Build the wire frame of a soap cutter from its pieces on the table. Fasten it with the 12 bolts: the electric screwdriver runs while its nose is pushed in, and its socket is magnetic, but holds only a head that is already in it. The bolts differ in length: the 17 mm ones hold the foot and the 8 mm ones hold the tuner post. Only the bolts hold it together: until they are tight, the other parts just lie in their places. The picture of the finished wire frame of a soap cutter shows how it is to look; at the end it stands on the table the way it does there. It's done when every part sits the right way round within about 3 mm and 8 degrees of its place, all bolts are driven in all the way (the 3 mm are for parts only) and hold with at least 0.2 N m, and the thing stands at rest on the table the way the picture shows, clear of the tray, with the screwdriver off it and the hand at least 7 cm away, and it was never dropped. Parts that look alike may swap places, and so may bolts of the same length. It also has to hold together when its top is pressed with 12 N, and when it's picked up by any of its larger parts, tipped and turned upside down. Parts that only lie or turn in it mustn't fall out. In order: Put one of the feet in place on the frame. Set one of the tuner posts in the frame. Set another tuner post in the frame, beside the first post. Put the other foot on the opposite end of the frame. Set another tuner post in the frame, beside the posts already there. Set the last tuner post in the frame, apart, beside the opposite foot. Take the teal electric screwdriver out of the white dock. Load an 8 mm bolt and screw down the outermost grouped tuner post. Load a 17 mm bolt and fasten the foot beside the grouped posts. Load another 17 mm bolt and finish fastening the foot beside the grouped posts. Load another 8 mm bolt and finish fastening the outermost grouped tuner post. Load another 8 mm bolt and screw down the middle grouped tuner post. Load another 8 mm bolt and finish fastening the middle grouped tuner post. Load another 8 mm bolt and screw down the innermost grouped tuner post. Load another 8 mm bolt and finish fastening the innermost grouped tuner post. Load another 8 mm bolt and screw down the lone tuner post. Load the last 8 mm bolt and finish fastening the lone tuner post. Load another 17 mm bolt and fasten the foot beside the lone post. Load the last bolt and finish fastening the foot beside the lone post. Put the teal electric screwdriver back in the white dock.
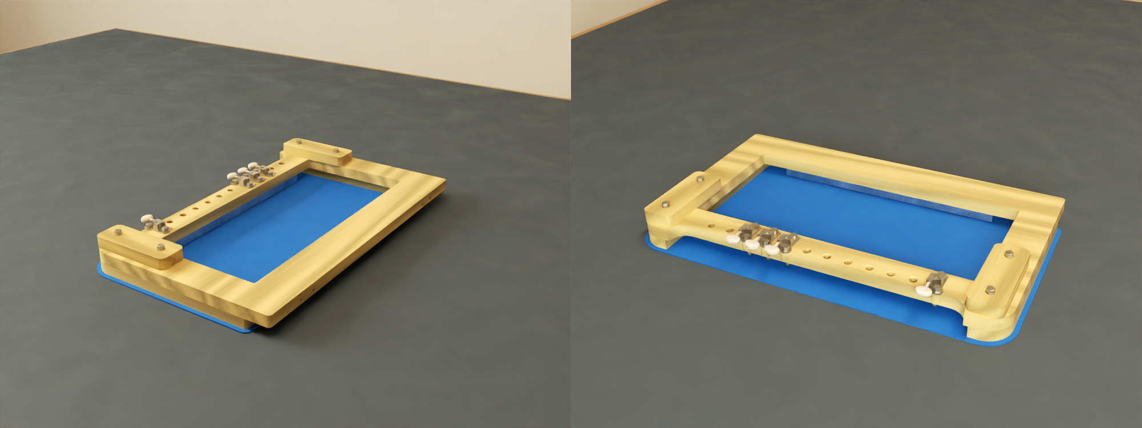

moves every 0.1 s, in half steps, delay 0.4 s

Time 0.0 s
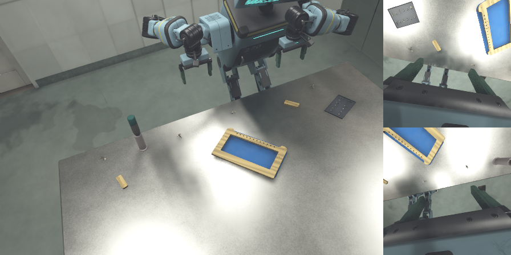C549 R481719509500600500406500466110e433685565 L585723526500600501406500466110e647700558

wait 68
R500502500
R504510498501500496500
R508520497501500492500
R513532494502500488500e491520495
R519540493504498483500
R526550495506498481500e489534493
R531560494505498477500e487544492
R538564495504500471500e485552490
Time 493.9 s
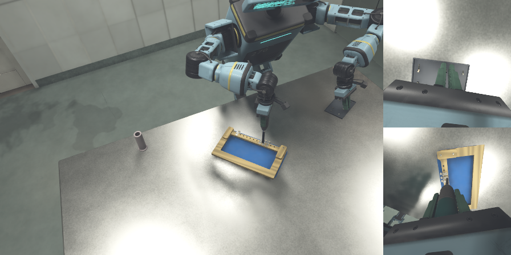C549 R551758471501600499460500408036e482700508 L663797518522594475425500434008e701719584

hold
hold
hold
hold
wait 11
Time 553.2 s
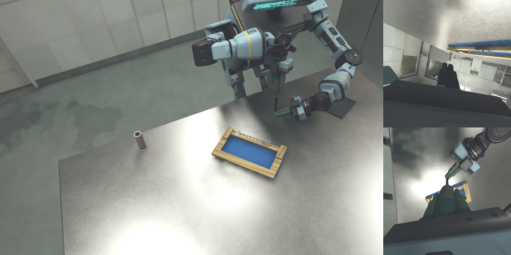C549 R569738507501599483578489438036e492688510 L569779500406533502498500400002e667757560

R500500498
R501500496502502500500
R500498488510506501500
R501496480516512500500
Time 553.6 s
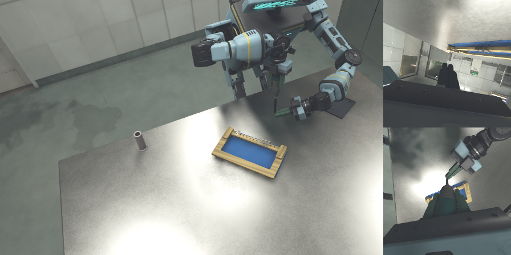C549 R568740507501599483578489438036e491688510 L569779500406533502498500400002e667757560

R501496476520516497500
R501494476520520497500
R500494482514532498500
R501496490506542499500e500492502
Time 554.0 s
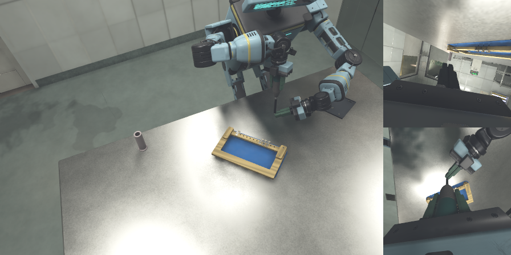C549 R568740504500599490575493434036e491690509 L569779500406533502498500400002e667757560

R499498496502548500500
R498496500500550500500
R498498500500552500500e497488506 L500500502500500500500
R498496500500552500500
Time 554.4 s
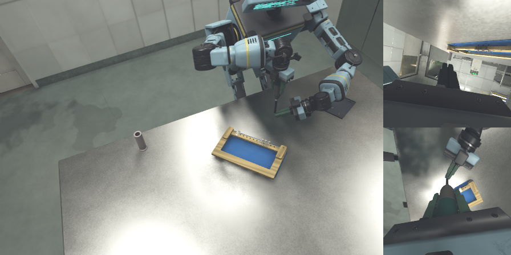C549 R568740500501600500558500418036e491691509 L569779500406533502498500400001e667757560

R498496500500554500500
R498498500498554502500 L500500500
R500498500498552502500e503484508
R500498500498550502500e502494504
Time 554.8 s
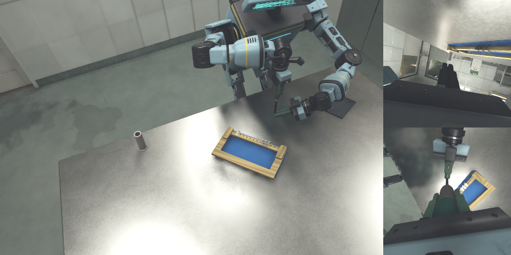C549 R568740500501600501528500404036e491690509 L569779500405533502498500400002e667757561

R500496502498552500500
R498498500500550500500
R498498500500536500500
R500500500500520500500
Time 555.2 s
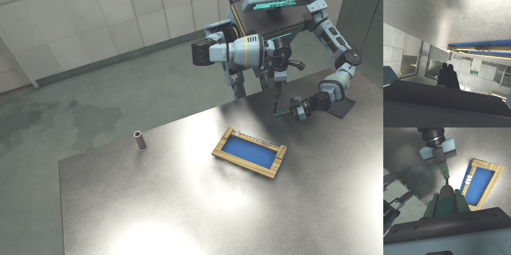C549 R568740500501600500488500401036e491688510 L569779500406533502498500400002e667757560

R500500500498504502500
R500498500498494502500
hold
R500496498
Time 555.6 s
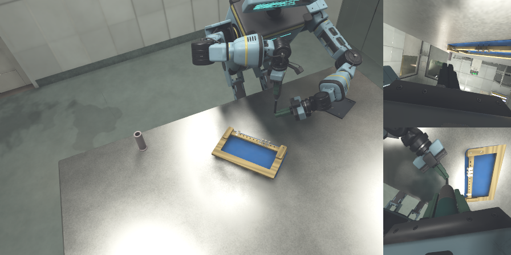C549 R568740500502600499459500409036e490687511 L569779500406533502498500400002e668757560

hold
R500496500
hold
hold
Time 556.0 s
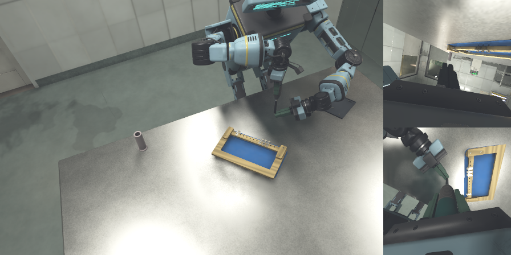C549 R568740500501600499460500408036e491687511 L569779500406533501498500400002e668757560

R500496500
hold
hold
hold
